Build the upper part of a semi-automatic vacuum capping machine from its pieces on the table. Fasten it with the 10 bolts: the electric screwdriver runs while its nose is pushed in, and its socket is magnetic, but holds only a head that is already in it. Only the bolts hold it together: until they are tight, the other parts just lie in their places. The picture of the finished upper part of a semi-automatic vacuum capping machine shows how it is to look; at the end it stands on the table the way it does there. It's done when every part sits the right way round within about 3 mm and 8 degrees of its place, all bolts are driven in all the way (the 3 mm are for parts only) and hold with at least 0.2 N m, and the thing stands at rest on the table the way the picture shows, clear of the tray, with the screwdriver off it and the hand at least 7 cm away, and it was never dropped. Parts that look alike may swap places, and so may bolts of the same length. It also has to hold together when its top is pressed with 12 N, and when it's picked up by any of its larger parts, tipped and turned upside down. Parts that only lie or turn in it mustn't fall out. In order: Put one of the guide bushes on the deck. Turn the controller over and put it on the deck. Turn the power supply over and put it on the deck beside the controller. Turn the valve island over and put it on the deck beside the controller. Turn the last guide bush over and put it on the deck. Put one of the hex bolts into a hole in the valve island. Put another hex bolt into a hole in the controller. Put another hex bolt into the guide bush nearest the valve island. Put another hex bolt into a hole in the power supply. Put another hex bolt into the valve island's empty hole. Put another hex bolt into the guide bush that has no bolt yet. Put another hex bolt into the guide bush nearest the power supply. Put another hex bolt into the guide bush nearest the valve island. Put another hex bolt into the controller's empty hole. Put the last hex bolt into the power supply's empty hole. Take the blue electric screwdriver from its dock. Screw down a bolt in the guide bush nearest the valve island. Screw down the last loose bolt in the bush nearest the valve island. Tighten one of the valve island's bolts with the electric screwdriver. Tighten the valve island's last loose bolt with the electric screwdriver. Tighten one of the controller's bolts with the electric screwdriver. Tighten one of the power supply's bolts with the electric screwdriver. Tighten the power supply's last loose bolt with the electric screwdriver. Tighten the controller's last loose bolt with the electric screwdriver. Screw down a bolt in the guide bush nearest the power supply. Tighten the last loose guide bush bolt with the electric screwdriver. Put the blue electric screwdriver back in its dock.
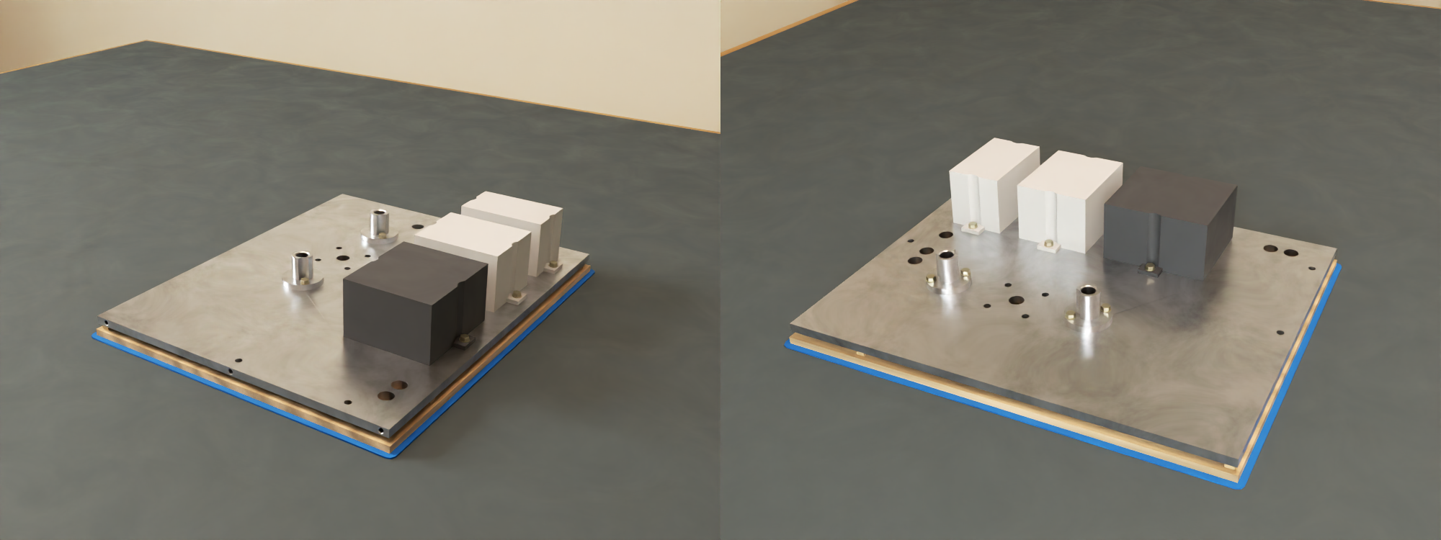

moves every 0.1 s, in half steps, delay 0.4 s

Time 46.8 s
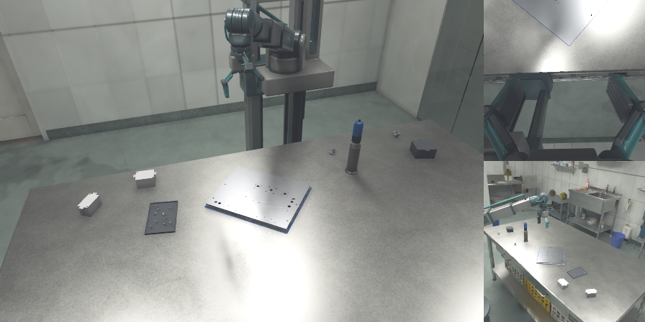C535 R495622523500600500404500474096e501575546

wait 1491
R504502501500500500460
R520514508500502500460
R539528516500506500460
R562546527498510501500
R580558536496514501460
R593566544496518499466
R599568548496522499500
R603568547496524499500
R607568546496526499500
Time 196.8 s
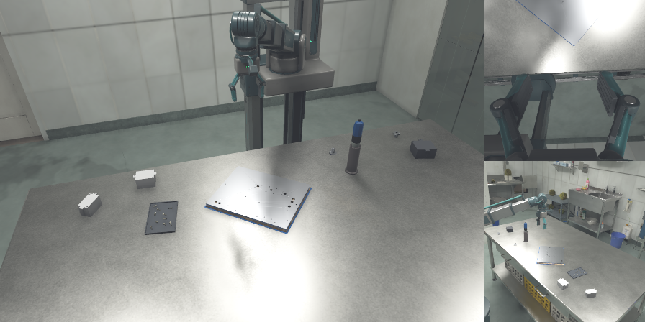C535 R501627526500600499403499477062e509581550

R607570546495528498500
R607570546495530498500
R607568548494530496500
R607568548494530496500
R607566546494530496500
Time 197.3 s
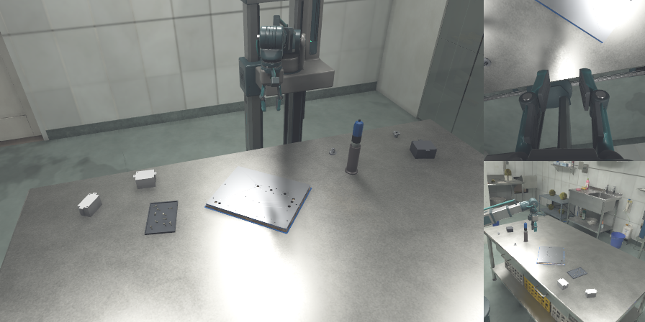C535 R522641535499600496400499493036e528594563

R606568544496528495500
R606568544498528494500
R605570546501526496500
R603570547501524496500
R600572546501522496500
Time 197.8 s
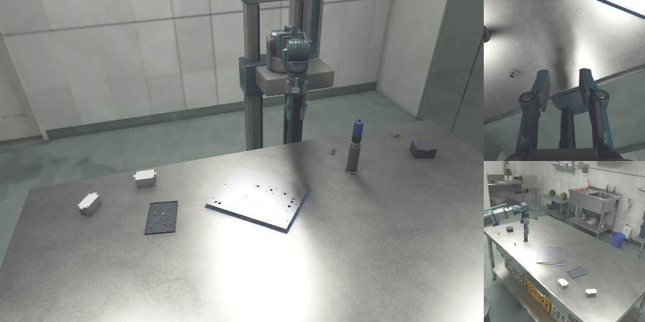C535 R545656545500600492401501515036e546606575

R598576545503520497500
R595578541506518498500
R584582536508516499500
R570580531510514499500
R549574519510512499500
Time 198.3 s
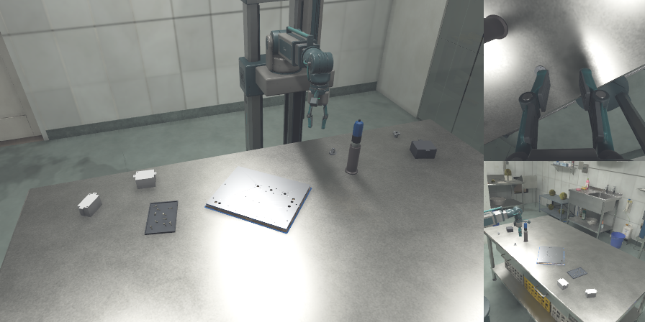C535 R566670554501600492405503532036e563619584

R531566510509510501500
R516556505
R507544502
R503526501502500499500
R500512500
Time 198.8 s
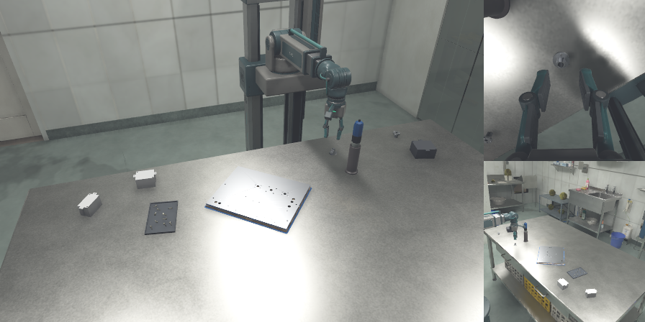C535 R581687561500600498410501543036e574632586

hold
hold
hold
hold
hold
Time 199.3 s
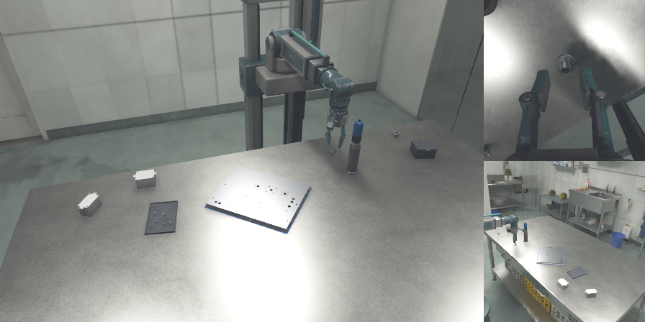C535 R583694561500600500410500544036e575636585

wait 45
R500506500500506500500
R498514501500510500500
R499526503500512500500
R499536503
R501536504
R501528502
R501518502
R500510500
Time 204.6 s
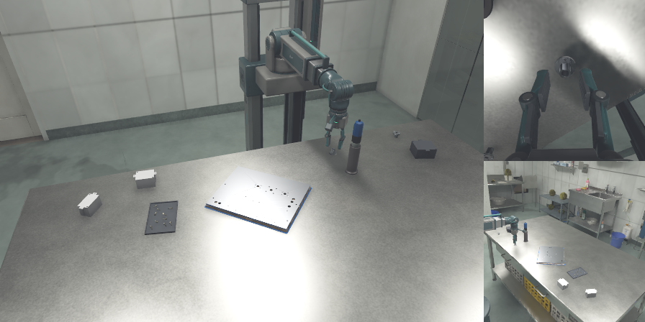C535 R582697561500600500413500549036e575639585

hold
hold
R500500500500500500472
hold
hold
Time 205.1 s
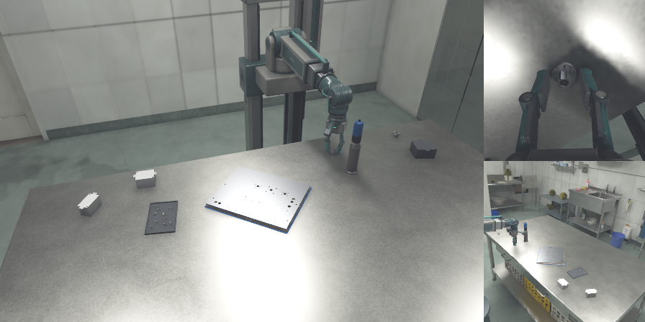C535 R583702561500600500413500549036e575642585

hold
hold
hold
hold
hold
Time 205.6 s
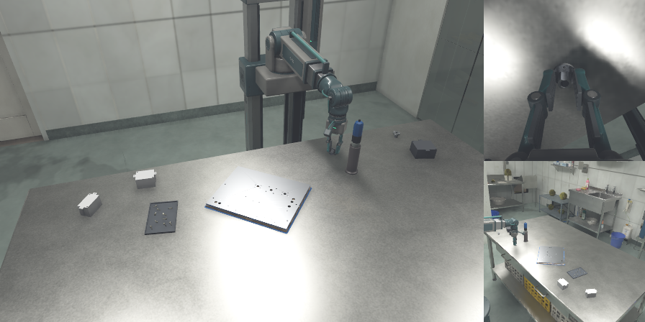C535 R583702561500600500413500549015e575642585

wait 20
R500492500
R500480500
R500462500
R500446500e502444499
R500432500e501428497
R500422500e501416497
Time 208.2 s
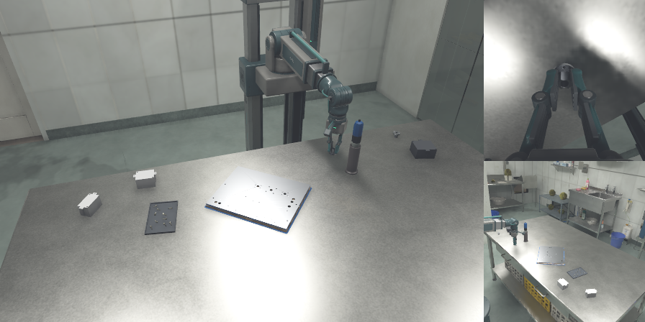C535 R583701561500600500413500549014e575641585

R500418500e501410497
R500418500e501406497
R500418500e501406497
R500424500e501412497
R500434500e501420497
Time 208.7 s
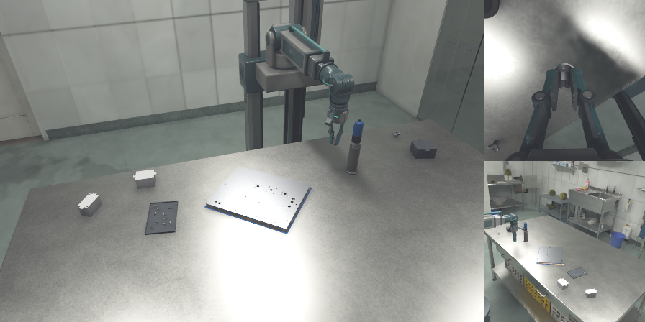C535 R583687561500600500413500549014e575629586

R500450500e501434497
R500466500e501450497
Re501468497
hold
hold
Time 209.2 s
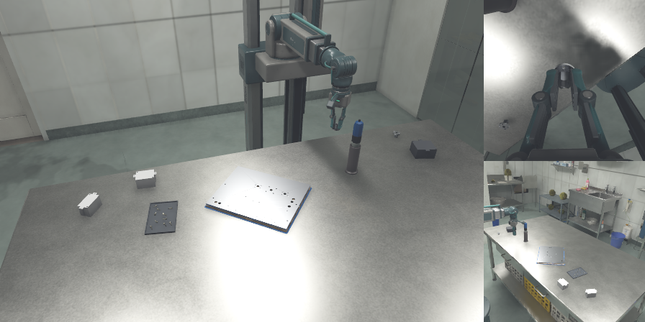C535 R583671561500600500413500549014e575614586

hold
hold
hold
hold
hold
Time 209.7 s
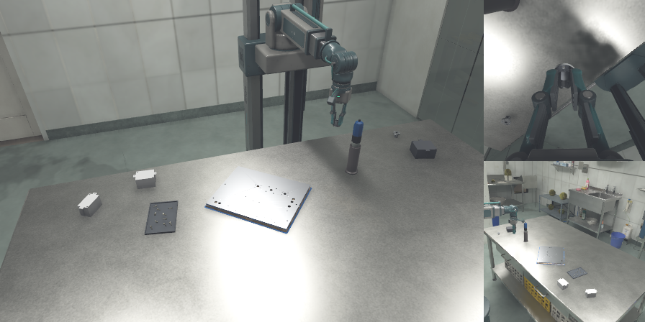C535 R583669561500600500413500549014e575611585

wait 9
R489502493500502500500
R471506483500508500500
R445510464500516500500
R425512448501522502500
R407512433501528502500
R397514423500532500500
R392514419498534501500
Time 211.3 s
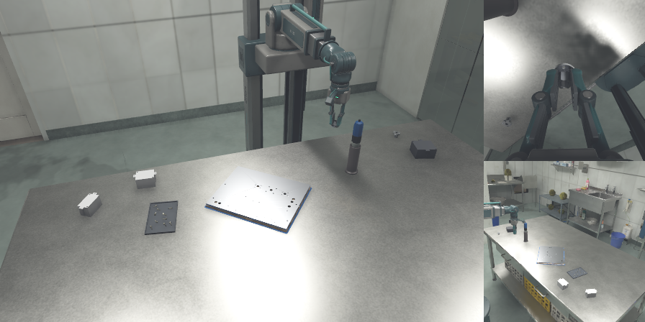C535 R579670559500600500415500552014e572611583

R387514418496534501500
R385514419496534501500
R385516417496532501500
R385518417496532501500
R387520416496530501500
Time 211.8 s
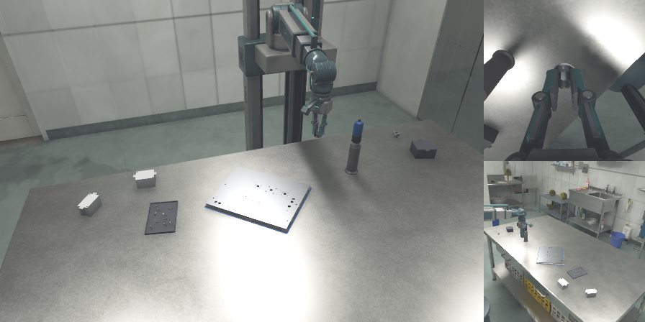C535 R558673544500600500428500570014e555614569

R389520418498530501500
R389520418498528501500
R389522418498528501500
R388528420499526503500
R394536425501524502500
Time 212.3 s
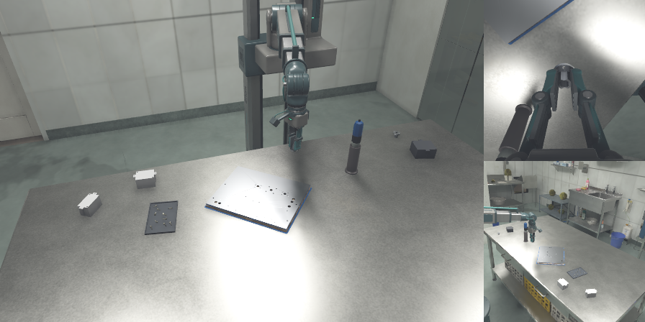C535 R534676527500600498446502584014e536617553

R403542432501520502500
R424550446503516501500
R446558461504512501500
R469558479504508499500
R486552490504504499500
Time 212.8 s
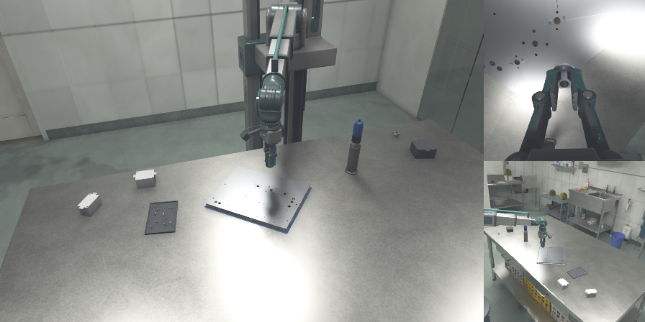C535 R512683511499600498462502593014e517623536

R495538498
hold
hold
hold
hold
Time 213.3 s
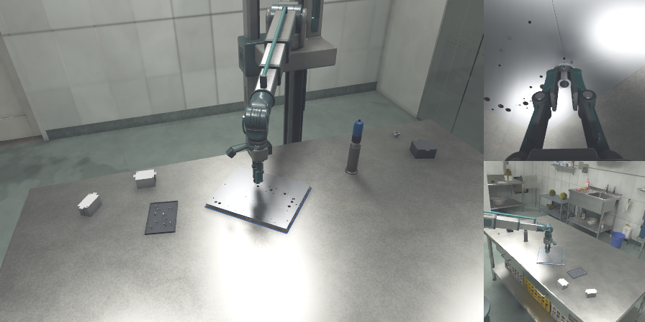C535 R504693505500600501468499595014e510633529

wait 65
R501504502501500502500
R503510501
R503512501503502503500
R502512499503502503500
hold
R500504500
hold
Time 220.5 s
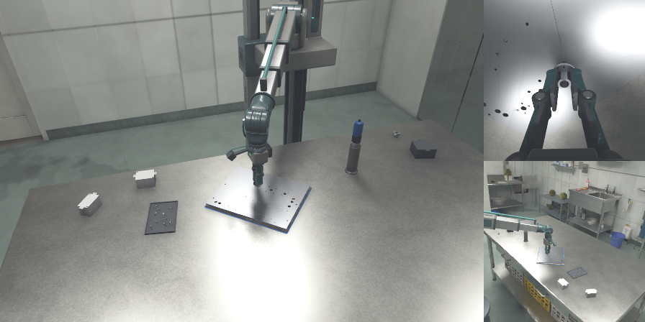C535 R505695506499600501467499595014e511634529

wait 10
R500502500
R500508500
R500510500
hold
hold
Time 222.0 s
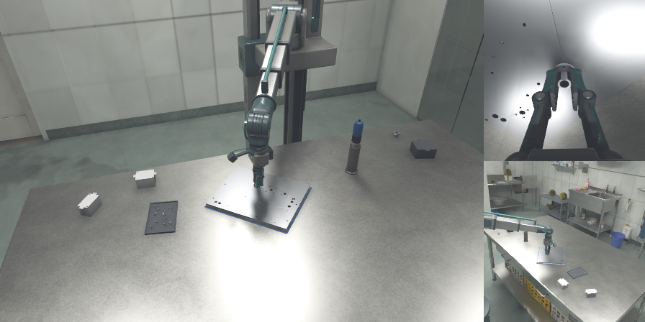C535 R505697506498600502468497595014e511635529

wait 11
R500500500
R500492500
hold
R500492500501496502500
R500496500502472499500
R500500500502444499500
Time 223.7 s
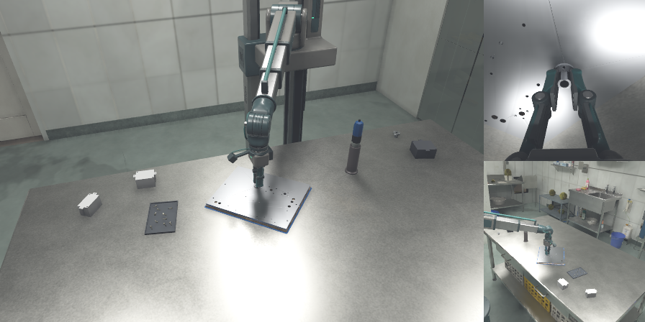C535 R505697506498600502468497595014e511636529

R500500500503408497500
R500500500503384497500
R500500500503368497500
R500500500503362497500
R500500500503360497500
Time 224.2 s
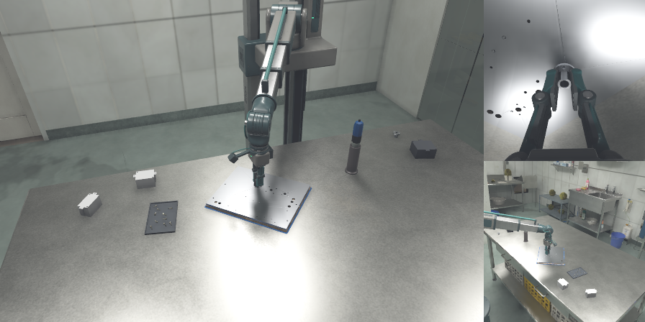C535 R505696505497600503451496587014e512635528

R500500500503360497500
R500500500503360497500
R500500500503360497500
R500500500503360497500
R500500500503360497500
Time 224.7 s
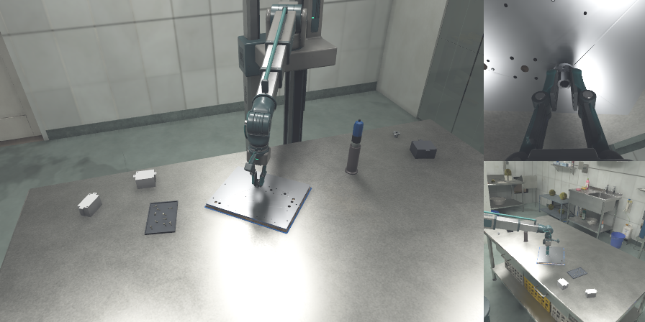C535 R505696505497600502401497512014e512635529

R500500500503360497500
R500500500503360497500
R500500500503366497500
R500500500503378497500
R500500500503400497500
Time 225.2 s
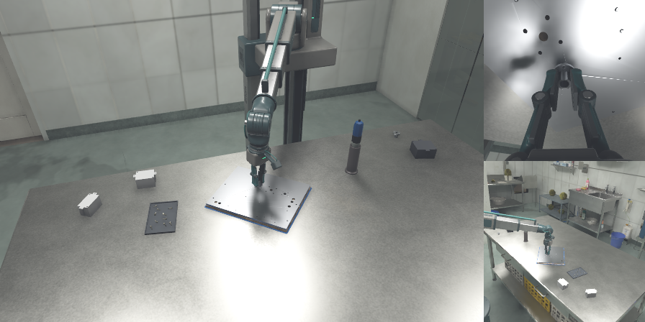C535 R505696506497600502436500423014e512635529

R497500499501424497500
R497500499497454497500
R496500499494476496500
R496502501494492496500
hold
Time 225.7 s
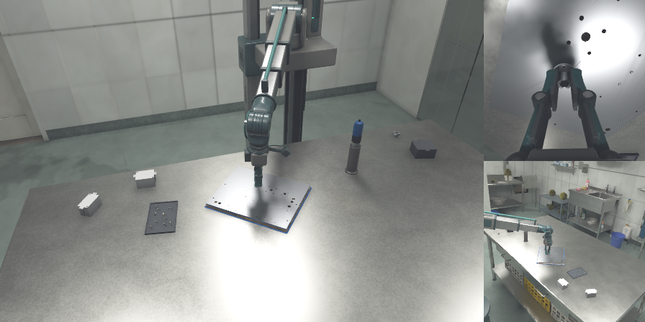C535 R505696506498600502517502402014e511635529

R500500500
hold
hold
R500500500
hold
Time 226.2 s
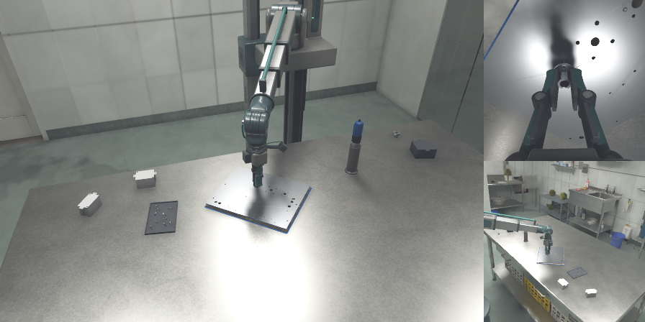C535 R505696506500600499532499405014e510635530

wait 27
R502502499502500499500
R502504499504500499500
hold
hold
hold
hold
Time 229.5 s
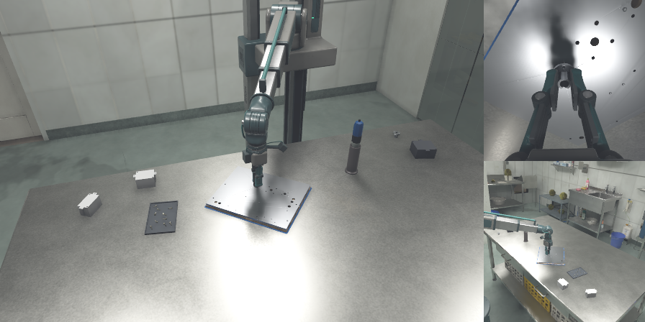C535 R505696506500600499532499405014e510635530

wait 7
R500502500
R500506500
R502508499
R502508499
hold
R500502500
hold
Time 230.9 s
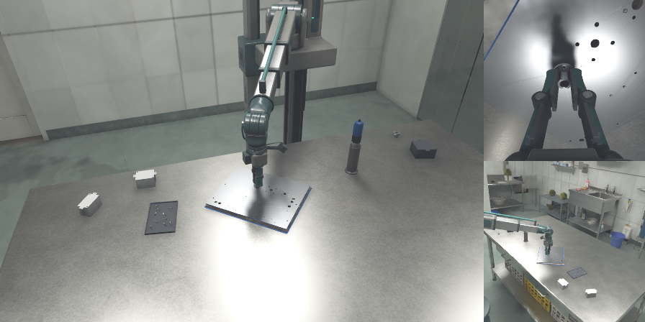C535 R505697506500600500532500405014e510636529

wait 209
R500502500500500500515
R500502500500500500513
hold
hold
R500498500500500500540
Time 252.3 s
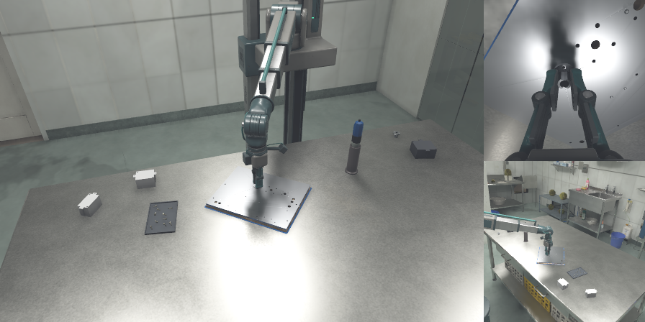C535 R505698506500600500532500405014e510636529

R500482500500500500540
R498458501499502498540
R480438505495508498540
R456430509492518494540
R425442515491528492537
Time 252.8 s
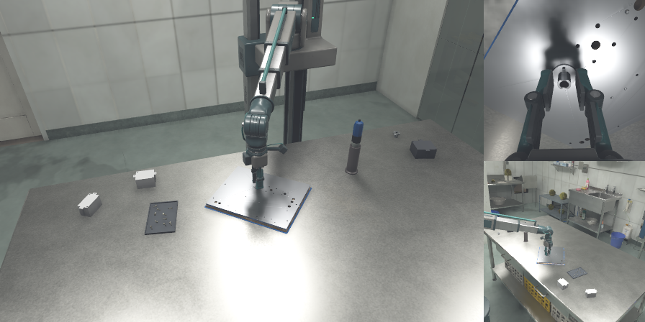C535 R505698506500600500532500405028e510636529

R401458519490536489500
R389476521491542486500
R386488518493544486500
R386494518493544486500
R390500519495542485500
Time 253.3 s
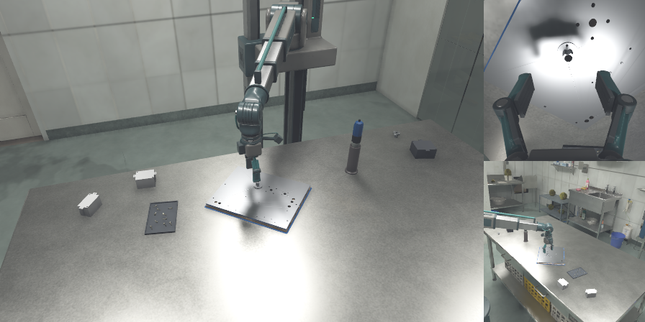C535 R497686507503600496521495402087e499626534

R391502521494542483500
R393500520494544483500
R393500520494544483500
R393500522494544483500
R395502521494542483500
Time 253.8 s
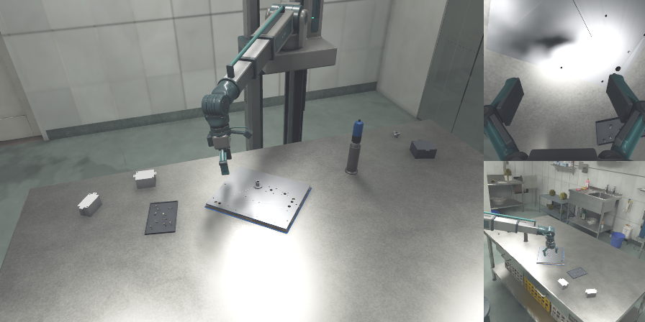C535 R474684512512599488490490401096e475625541

R395502519494542483500
R393504520494542483500
R391504521493542481500
R388506524493542481500
R386508525493542481500
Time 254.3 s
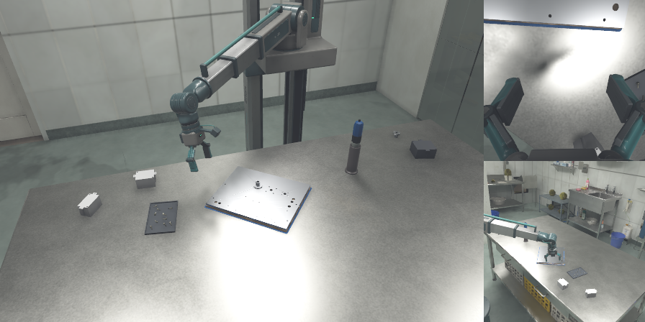C535 R452684516519596479459489410096e452627549

R384506525493542481500
R385504527494540483500
R392502524495536485500
R402500521495530487500
R415500517494524489500
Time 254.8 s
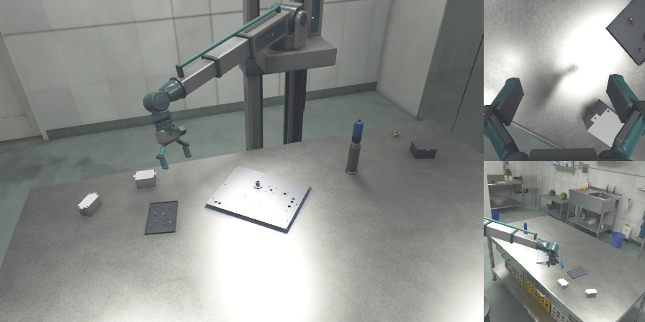C535 R429685520524592468432493427096e429630558

R427500515496520493500
R444500511496514495500
R458500508499510496500
R473500503499506498500
hold
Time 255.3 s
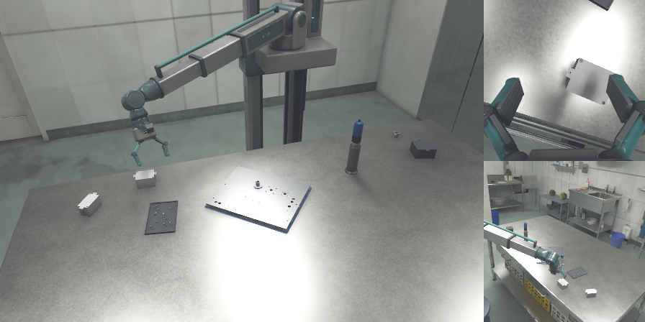C535 R408685525525588459417498444096e410632565

hold
hold
hold
hold
hold
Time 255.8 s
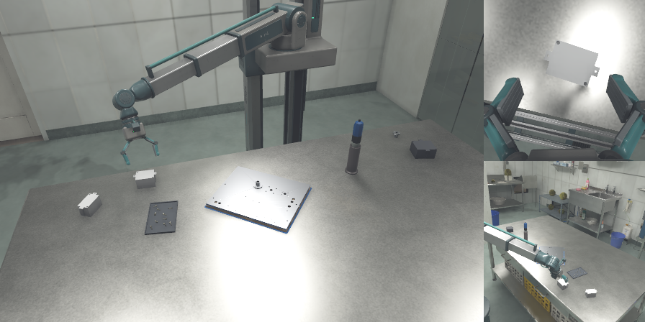C535 R401685526524587457414499450096e405633567

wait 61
R500500500497504499500
R500502500490514497500
R501506497483524493500
R501510496478530491500
R500514494476534491500
R500516494476534491500
R500524494476534491500
R499534492480530492500
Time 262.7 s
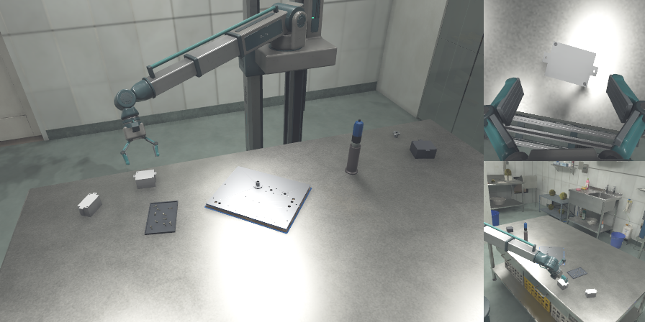C535 R401686526522583450410498457096e407635571

R501548489485522494500
R501560485490512497500
R501562485
R502552489
R502536493
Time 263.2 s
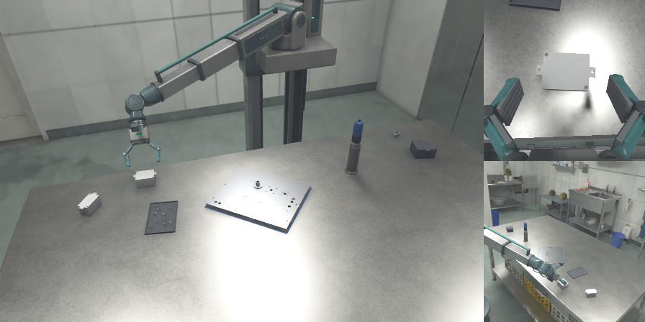C535 R401691524514573433402499479096e412645578

R501522496
R501512497
hold
hold
R500500500500500500461
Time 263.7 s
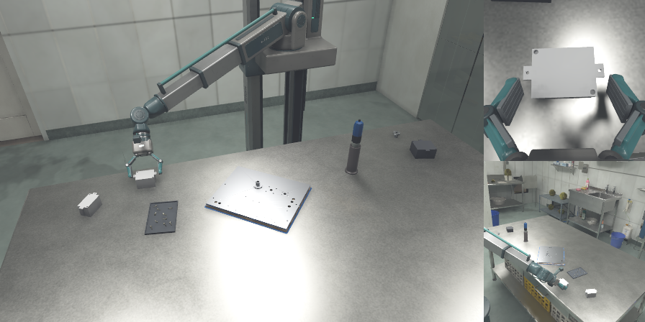C535 R401701522512571430402499482096e413655577

hold
hold
hold
hold
hold
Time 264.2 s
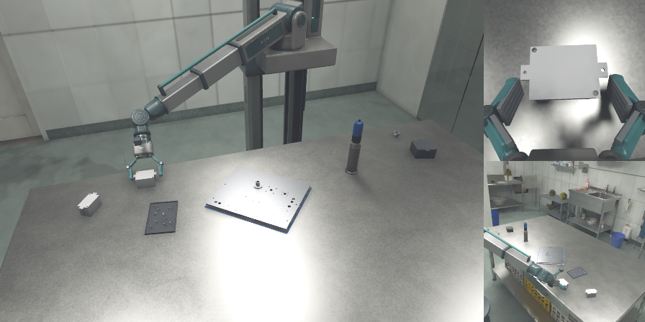C535 R401702522512571430402499482095e413655576

hold
hold
hold
hold
hold
